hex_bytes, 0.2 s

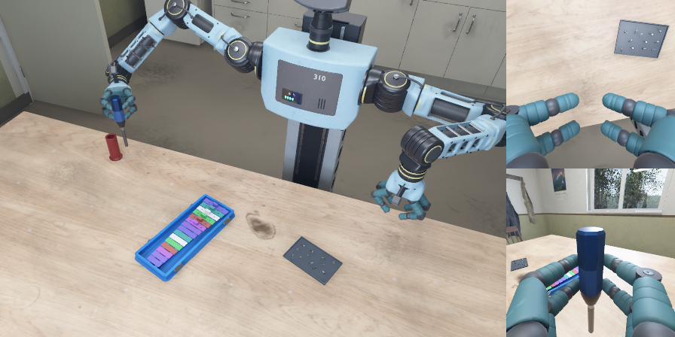R -398 714 1046, 23 6 -97, -97 0 -23, 23, tips 19 -19 130, 19 20 131, -19 20 131, -19 -19 131. L 384 756 683, 0 100 0, -82 0 58, 23, tips 19 20 109, 19 -20 109, -19 -20 109, -19 20 109. Base. Camera 987, 2 67 74, 100 -3 0

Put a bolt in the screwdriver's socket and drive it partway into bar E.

8058769367CB83877AEDC800800800800800800800800800800800800800800800800800800CB3800800800800800800800800800800800800800800800
